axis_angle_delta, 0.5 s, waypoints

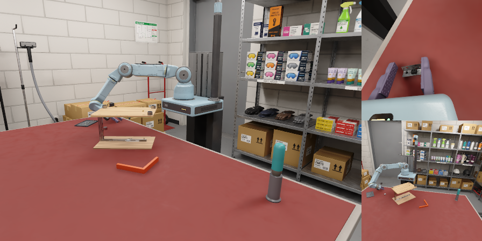R 462 -258 18, -45 70 -56, 84 54 0, 48. Base. Camera 1219 1221 450, -66 -71 -26, -73 68 1

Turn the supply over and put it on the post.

position: 0.6 -1.2 -0.3; rotation: -0.83 -0.47 0.28 1.7; gripper: 4.5
base: 0.0 0.0 0.0
